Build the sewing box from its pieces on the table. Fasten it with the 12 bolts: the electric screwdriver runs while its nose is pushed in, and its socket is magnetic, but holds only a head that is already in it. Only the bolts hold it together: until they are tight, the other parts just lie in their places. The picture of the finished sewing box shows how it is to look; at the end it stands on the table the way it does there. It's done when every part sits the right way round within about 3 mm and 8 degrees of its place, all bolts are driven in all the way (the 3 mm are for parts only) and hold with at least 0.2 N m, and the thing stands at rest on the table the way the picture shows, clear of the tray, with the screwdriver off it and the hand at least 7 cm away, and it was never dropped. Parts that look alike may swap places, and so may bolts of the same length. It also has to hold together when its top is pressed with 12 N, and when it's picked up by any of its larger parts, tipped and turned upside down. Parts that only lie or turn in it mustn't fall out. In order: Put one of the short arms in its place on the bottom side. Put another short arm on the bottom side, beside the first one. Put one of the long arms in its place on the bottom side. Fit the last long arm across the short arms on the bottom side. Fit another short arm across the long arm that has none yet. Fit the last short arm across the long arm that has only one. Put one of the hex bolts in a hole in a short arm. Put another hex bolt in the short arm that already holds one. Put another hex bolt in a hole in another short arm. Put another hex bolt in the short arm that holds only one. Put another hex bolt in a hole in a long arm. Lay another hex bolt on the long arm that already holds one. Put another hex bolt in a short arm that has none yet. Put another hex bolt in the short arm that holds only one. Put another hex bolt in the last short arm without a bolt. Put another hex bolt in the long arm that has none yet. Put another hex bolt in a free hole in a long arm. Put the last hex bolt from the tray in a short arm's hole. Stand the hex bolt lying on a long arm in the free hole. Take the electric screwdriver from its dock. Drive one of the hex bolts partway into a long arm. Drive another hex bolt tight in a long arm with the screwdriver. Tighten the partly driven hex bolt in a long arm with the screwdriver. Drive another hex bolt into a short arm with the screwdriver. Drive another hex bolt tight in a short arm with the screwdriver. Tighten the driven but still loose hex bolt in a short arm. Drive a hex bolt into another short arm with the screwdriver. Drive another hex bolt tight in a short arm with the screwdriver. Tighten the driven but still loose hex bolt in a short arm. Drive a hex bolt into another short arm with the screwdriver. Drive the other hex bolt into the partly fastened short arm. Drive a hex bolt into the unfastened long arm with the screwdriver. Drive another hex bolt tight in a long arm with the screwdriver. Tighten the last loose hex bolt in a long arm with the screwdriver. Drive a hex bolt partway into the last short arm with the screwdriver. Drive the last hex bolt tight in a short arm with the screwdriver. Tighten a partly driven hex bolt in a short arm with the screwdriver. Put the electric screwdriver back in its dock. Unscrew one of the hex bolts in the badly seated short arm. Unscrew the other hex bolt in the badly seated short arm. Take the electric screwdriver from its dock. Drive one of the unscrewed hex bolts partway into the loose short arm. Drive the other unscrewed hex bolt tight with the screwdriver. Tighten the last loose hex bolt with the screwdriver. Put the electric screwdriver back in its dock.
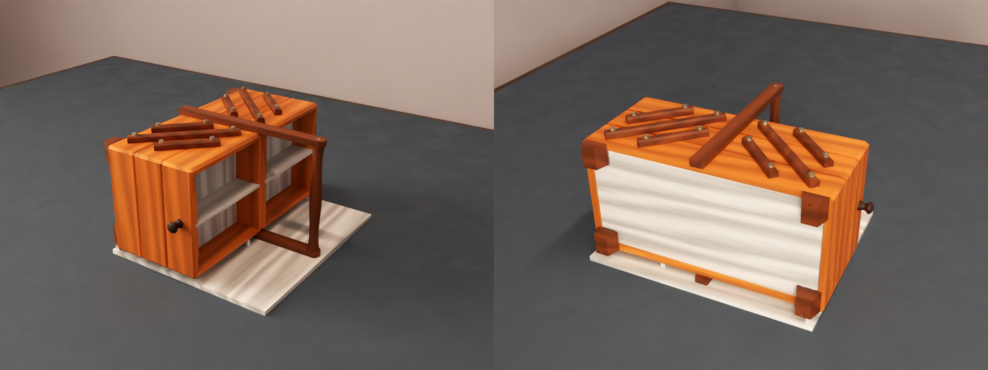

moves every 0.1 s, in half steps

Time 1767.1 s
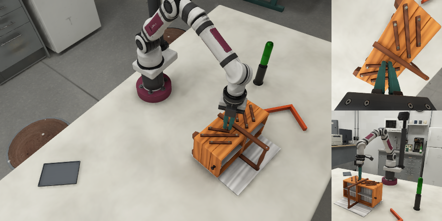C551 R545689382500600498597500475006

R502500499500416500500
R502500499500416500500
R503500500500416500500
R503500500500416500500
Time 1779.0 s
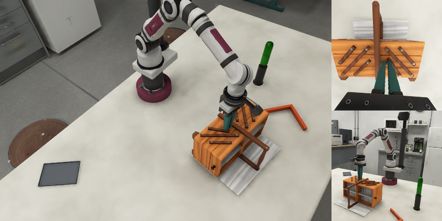C551 R545689381499600501422499438006

hold
R500500500500500500504
hold
hold
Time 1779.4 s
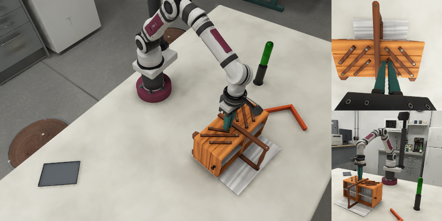C551 R545689381499600501422499438006

hold
hold
hold
hold
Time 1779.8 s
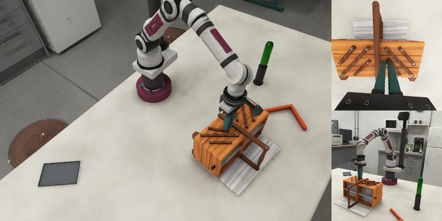C551 R545689381499600501422499438006

hold
hold
hold
hold
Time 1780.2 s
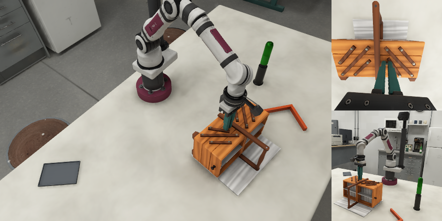C551 R545689381499600501422499438006

R500500500500478500500
R500500500500446500500
R501500502500424500500
R501502502500418500500
